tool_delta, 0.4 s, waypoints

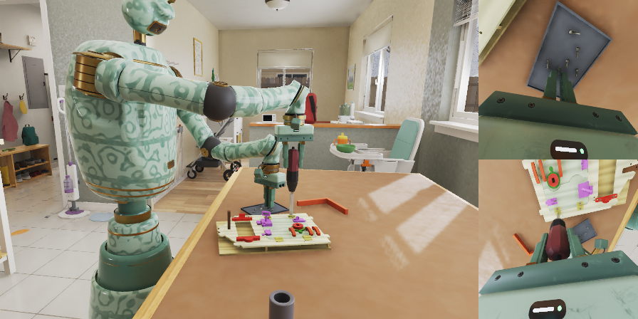R 169 211 959, 1 100 0, -99 1 -12, 34. L 110 389 1085, 0 100 0, -69 0 73, 8. Base. Camera 410, 0 20 98, 100 0 0

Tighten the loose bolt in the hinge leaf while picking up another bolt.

R501500505500500500490 L500500507500500500501
